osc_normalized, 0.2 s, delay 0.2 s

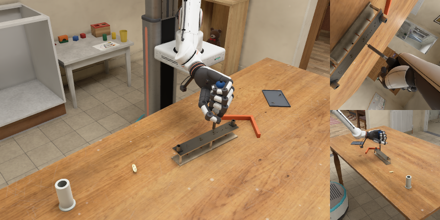R 651 -524 184, 54 -82 -18, 80 57 -19, 0, tips 49 92 145, 29 59 90, 8 56 92, -14 51 86, -30 48 82. Base. Camera 1114 -1167 717, -61 57 -55, 68 73 1

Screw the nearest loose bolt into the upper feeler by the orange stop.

[0.001, 0.086, 0.018, 0.000, 0.000, 0.000, 1.00, 0.000, 0.000, 0.000, 0.000, 0.000, 0.000, 0.000, 0.000, 0.000, 0.000, 0.000, 0.000, 0.000, 0.000, 0.000, 0.000, 0.000, 0.000]
